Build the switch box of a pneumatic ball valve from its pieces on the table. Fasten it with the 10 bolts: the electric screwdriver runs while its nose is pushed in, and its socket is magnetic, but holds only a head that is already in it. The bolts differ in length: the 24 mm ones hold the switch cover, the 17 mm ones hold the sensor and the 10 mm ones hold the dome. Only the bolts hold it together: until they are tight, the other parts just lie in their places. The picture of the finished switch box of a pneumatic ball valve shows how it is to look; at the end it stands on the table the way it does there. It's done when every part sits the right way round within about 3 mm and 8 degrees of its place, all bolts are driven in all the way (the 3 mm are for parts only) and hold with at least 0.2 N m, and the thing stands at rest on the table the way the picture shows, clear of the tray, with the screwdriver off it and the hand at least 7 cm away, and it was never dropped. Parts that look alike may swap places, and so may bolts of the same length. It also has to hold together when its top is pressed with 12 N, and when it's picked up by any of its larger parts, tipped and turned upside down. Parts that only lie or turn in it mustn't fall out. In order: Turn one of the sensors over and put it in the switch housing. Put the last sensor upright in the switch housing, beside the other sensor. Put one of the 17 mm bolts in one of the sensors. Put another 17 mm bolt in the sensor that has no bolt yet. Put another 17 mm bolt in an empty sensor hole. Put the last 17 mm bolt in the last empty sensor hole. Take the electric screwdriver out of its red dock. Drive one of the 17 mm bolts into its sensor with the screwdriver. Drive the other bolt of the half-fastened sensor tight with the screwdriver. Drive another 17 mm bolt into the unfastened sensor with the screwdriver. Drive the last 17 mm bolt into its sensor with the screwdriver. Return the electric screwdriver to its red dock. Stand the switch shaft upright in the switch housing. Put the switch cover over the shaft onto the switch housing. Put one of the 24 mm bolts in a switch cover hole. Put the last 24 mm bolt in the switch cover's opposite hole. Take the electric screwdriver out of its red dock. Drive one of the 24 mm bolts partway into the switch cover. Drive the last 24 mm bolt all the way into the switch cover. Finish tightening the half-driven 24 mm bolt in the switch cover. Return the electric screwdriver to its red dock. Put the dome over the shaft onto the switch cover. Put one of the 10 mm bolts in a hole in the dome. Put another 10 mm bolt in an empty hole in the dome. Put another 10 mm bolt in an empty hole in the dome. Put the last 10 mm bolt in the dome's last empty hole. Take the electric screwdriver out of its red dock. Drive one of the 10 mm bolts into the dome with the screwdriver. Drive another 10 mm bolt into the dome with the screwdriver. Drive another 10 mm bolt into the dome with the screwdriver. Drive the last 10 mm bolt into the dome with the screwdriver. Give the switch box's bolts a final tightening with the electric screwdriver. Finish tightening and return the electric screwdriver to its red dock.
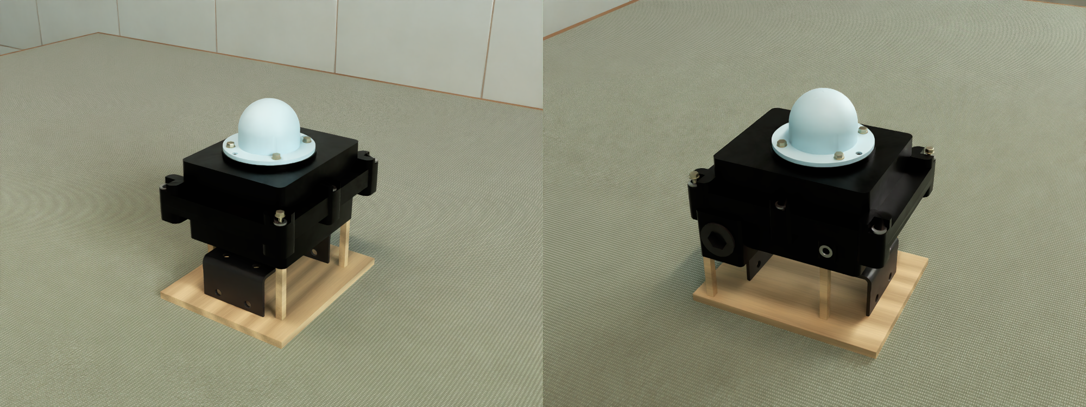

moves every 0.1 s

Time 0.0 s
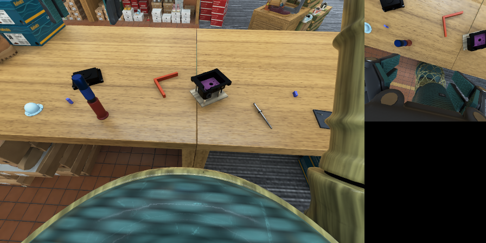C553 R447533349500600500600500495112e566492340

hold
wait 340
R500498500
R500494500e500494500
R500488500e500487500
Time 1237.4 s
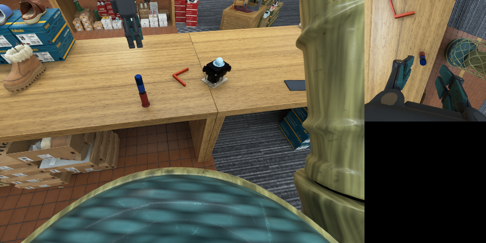C553 R451571408502600495514494401062e545491340

R484484491504499502500e502499499
R488487494503500501500e502499499
R492491496502500501500
R496495498
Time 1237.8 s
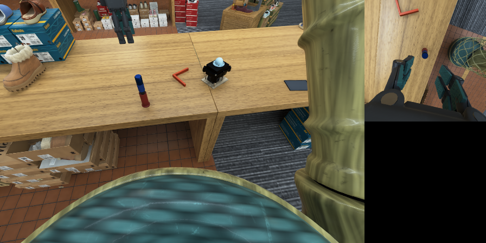C553 R446565405501600500515500401062e545490340

hold
hold
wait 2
R500500499
R500508500e502504503
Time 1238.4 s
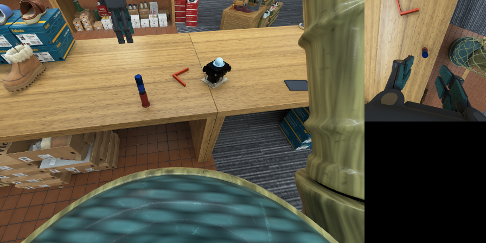C553 R445565405500600500515500401062e545490340

R500519500
R499533501e500511508
R498544501
R499551500e499518512
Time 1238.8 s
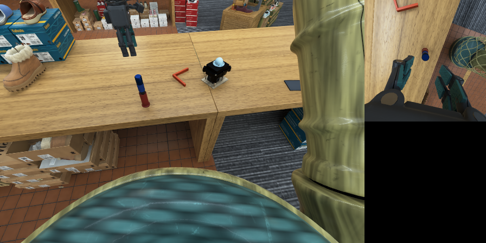C553 R445581405500600499515499401062e545495343

R500553499
R502551500e499519513
R501546500
R501536500e499514509
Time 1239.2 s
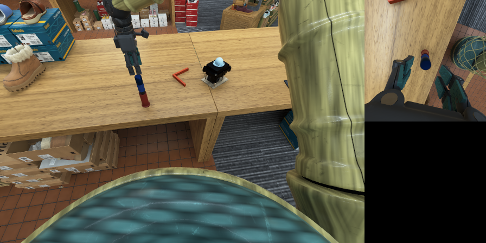C553 R445602405500600499515499401062e544502348

R500524499
R501511499
hold
hold
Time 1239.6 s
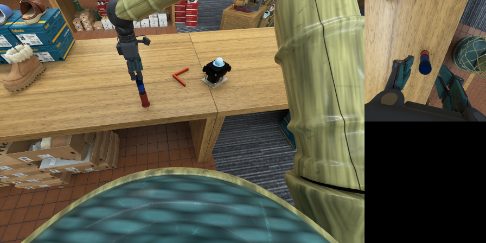C553 R446606405500600500515500401062e543505350

hold
hold
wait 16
R499504500
R499513500501500501500
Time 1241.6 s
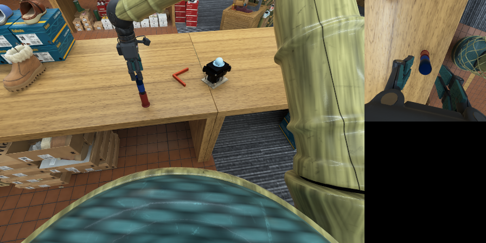C553 R445608405500600500515500401062e543505350

R499522500e500509505
R499528500
R499531500e496515508
R499532500
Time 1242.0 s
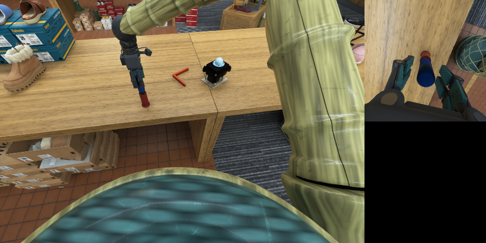C553 R445620405499600500515500401062e542510353

R500532499
R500528499e496513506
R500521499
R500514500
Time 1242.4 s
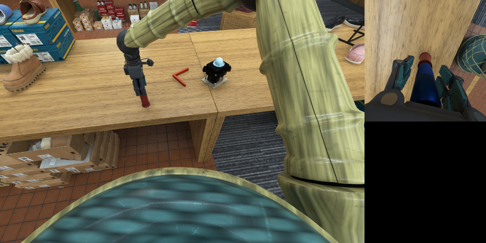C553 R445631405499600500515500401062e540516355

R500507500
hold
hold
R500499500501500500460
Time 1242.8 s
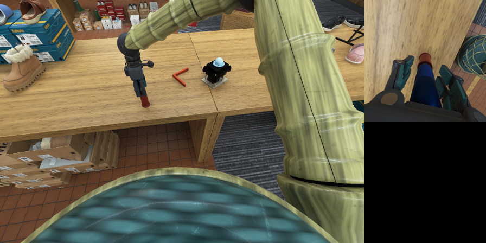C553 R445632405499600501515501401062e539517356

R500500500500500500460
R499500499500500500460
R500500500500500500463
hold
hold
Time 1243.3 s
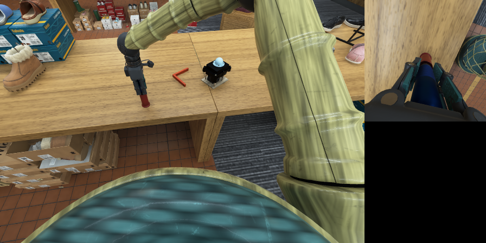C553 R445632405499600501515501401031e539516355

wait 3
R500500499
R500492499e504498499
R500481499
R499465499
R498455499e506481491
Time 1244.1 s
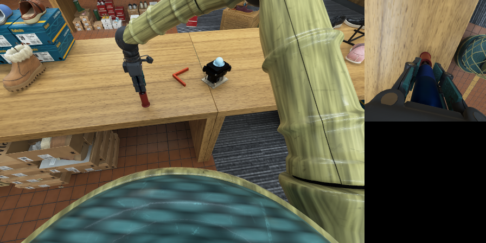C553 R445627404499600501515501401031e540512353

R498454500
R500459501499500499500
R500469501e503490495
R499479500
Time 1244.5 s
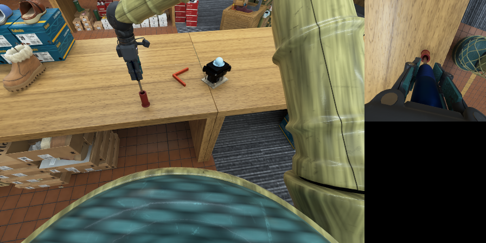C553 R445607405500600500515500401031e543506350

R500490500
hold
hold
hold
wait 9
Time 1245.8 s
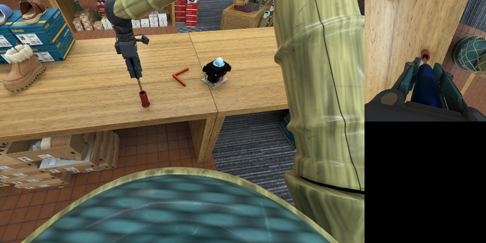C553 R445605405500600500515500401031e543505350

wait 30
R501498500
R507496504500497500500
R517494510500493500500
R527491517500488500500e525505504
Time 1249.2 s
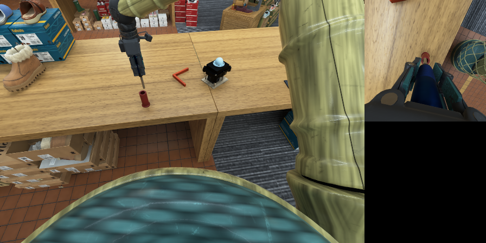C553 R450604408500600500522500403031e546505350

R535490522500485500500
R539490525499483500500
R540491524499482500500e532509505
R540491524500482500500
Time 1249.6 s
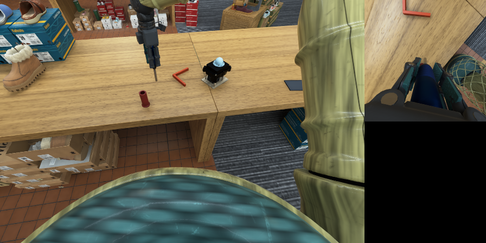C553 R466600418500600499547499412031e560508352

R541493524501482500500e531510503
R542494523500482499500
R541495523500482499500
R540493523500482500500e526511502
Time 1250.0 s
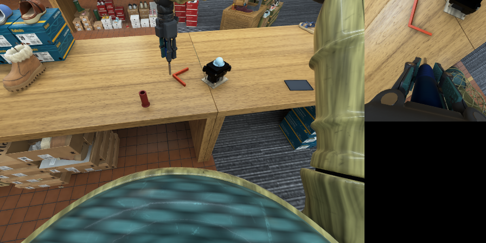C553 R482598427500600499566499425031e572512353

R539494523500482500500
R540494523500482500500
R540494523500482500500e521511501
R539493523500483499500
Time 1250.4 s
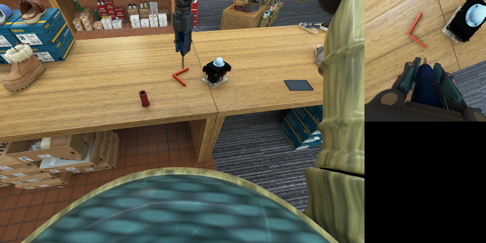C553 R501595439500600499586500449031e583517353

R540494523500483499500e518512501
R539493522501482500500
R540493522501482500500
R540493522500482499500e513510500
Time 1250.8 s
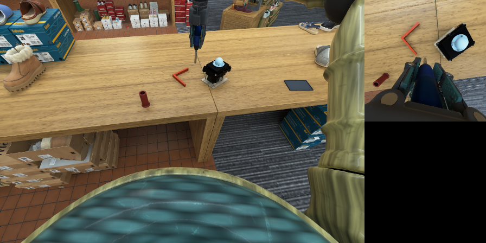C553 R519593449500600499596500474031e590522353

R540494523500482499500
R540497523500482500500
R538499523500482500500e507514502
R537502522501483499500
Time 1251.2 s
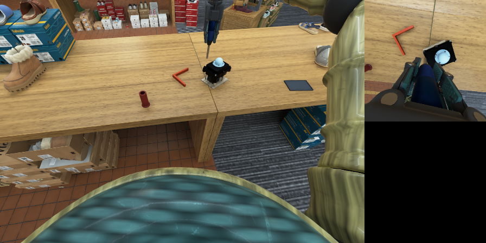C553 R536592459500600499600500501031e594528354

R535506522501484499500
R525509515500489500500
R512511507500494500500
R503508502
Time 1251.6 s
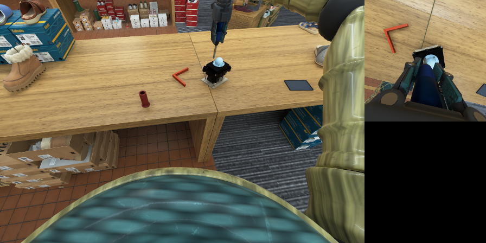C553 R545597464501600499599500515031e595532355

hold
hold
hold
hold
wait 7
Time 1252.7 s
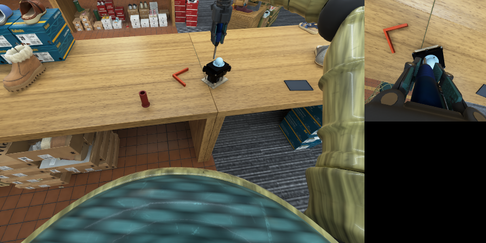C553 R545597464501600499599499515031e595533356

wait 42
R500499499
R500500498
R501502496
R501503496e507503498
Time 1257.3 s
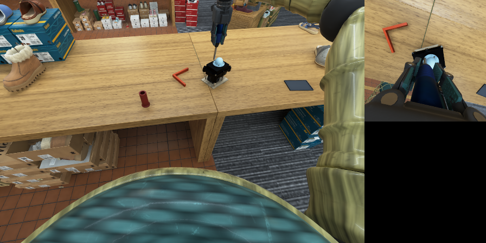C553 R546598463501600499599499515031e596533355

R501503496
R500503497
R500503498
R500502499
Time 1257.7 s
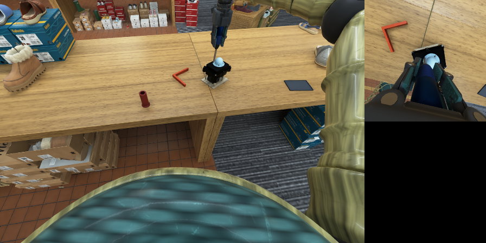C553 R546600462501600499599499515031e598534355

R500502500
R500501500
R499501500
hold
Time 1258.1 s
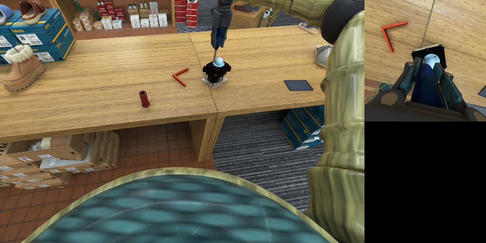C553 R546601463501600499599500515031e598534355

hold
hold
hold
hold
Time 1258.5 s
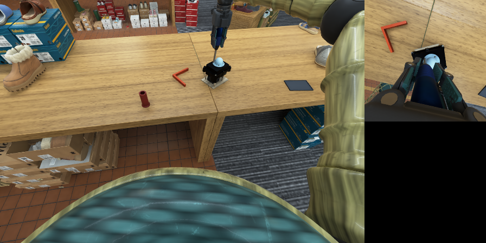C553 R546601463501600499599500515031e598534355

hold
R500499499
hold
hold
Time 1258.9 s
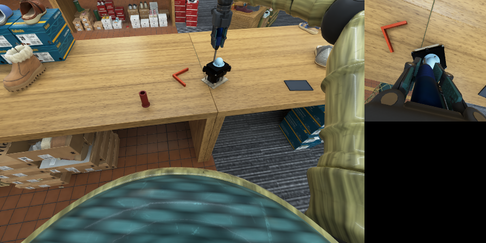C553 R546601463501600499599500515031e598534355

R501500500
hold
R501499500
hold
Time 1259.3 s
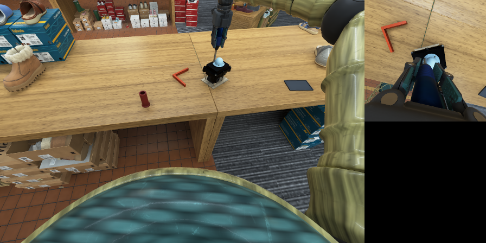C553 R546601463500600499599500515031e599534355

R501500501
hold
R500499501
hold
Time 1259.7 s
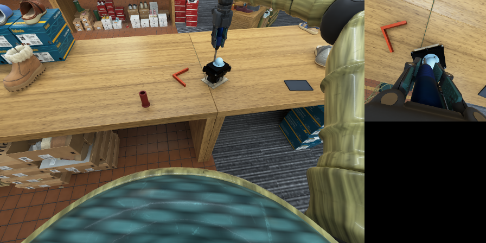C553 R546601463500600499599500515031e598535355

R500499500501500499500
R499499499
R500499499
R500499499
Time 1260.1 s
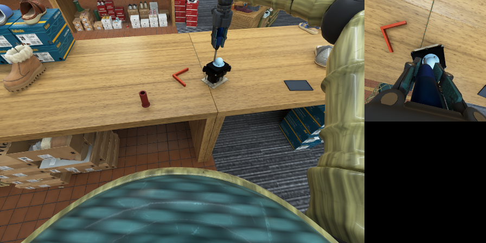C553 R546601463501600499599499515031e598534355

R500499498
hold
R499499498
hold
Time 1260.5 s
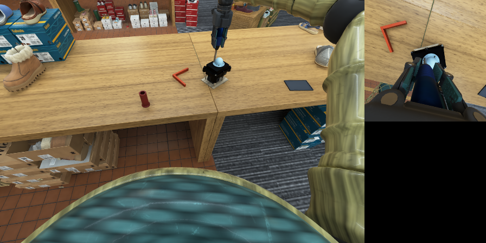C553 R546601462501600500599499515031e599534355

R499500499
hold
R500499500
hold
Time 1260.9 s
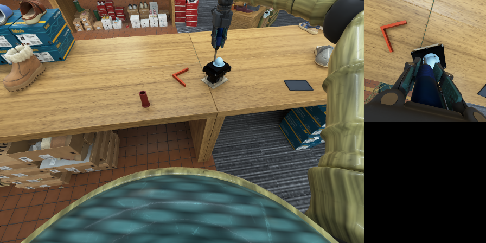C553 R546601462501600500599499515031e599534355

R500500501
hold
hold
R500499500
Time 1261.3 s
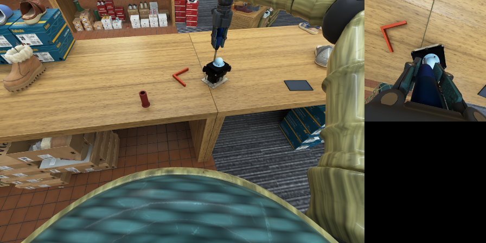C553 R546601463501600500599499515031e599534355

hold
hold
hold
hold
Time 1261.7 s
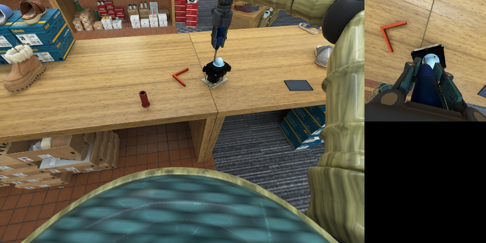C553 R546601463501600500599499515031e599534355

hold
R500502500
R500504500
R500505500
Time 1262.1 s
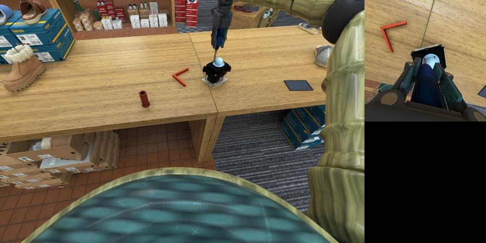C553 R546602463501600500599499515031e599534355

R500505500
R500505500
R500505500
R501506500
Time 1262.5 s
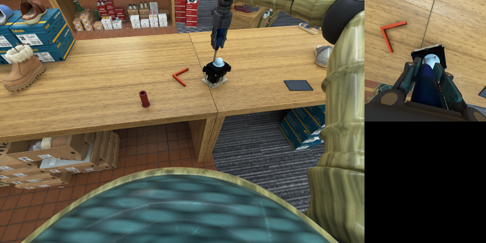C553 R546602463501600500599499515031e599534355

hold
R501506500
hold
R500507500
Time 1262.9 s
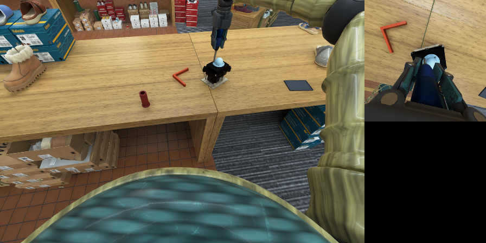C553 R546603463500600500599500515031e599534355

hold
hold
R501507500
hold
hold
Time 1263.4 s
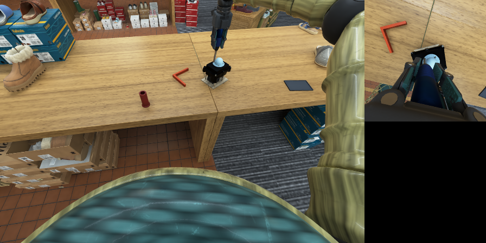C553 R546603463500600500599500515031e599534355

hold
hold
hold
hold
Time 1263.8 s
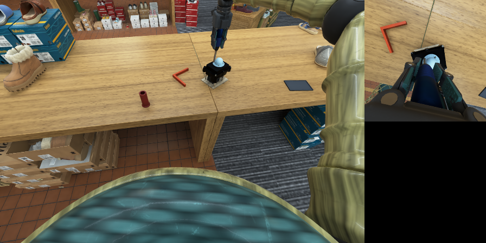C553 R546603463500600500599500515031e599534355

hold
hold
hold
hold
hold
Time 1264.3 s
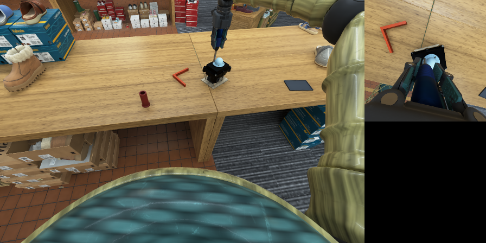C553 R546603463500600500599500515031e599534355

R501508500
hold
hold
R501507500
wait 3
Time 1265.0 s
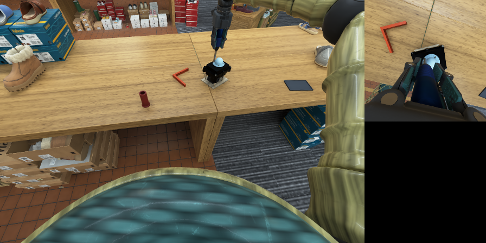C553 R546603463500600500599500515031e599534355

hold
R500503500
R500497500
R500493502
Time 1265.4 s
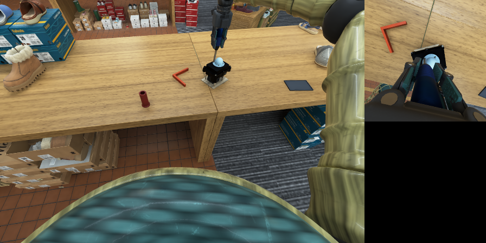C553 R546601463500600500599500515031e599534355

R500492505
R499491505
hold
hold
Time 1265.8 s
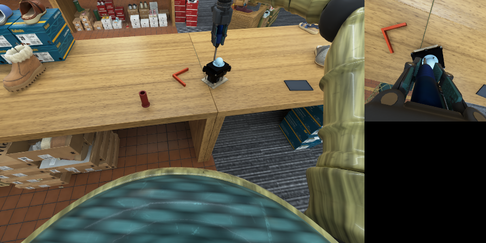C553 R546599464501600499599499515031e596533355

hold
hold
hold
hold
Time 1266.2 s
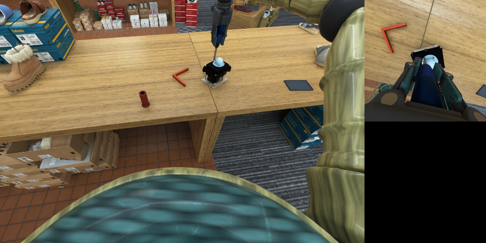C553 R546599464501600500599499515031e596533355

hold
hold
hold
hold
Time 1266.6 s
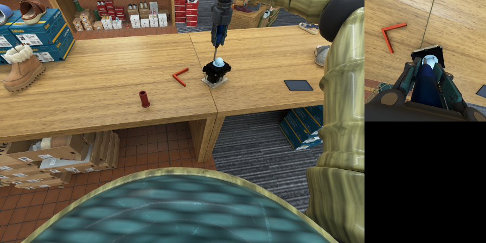C553 R546599464501600500599499515031e596533355

hold
hold
hold
hold
